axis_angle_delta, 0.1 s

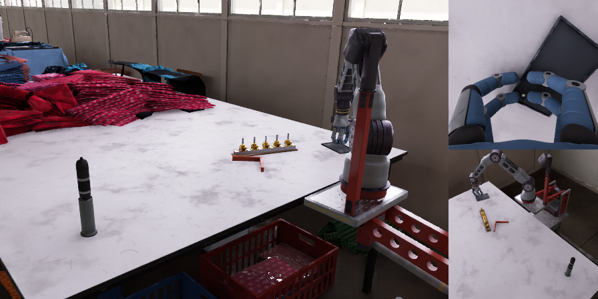R 695 -429 6, -6 -1 -100, -25 97 0, 12, tips 18 -14 131, 18 14 131, -18 14 130, -18 -14 130. Base. Camera -368 1283 635, 71 -63 -33, -66 -75 2

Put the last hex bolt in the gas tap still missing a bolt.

position: 0.0 0.0 -0.1; gripper: 1.1; thumb: 0.0 0.2 0.0; index: 0.0 -0.2 0.0; middle: 0.0 -0.1 0.0; ring: 0.0 0.1 0.0
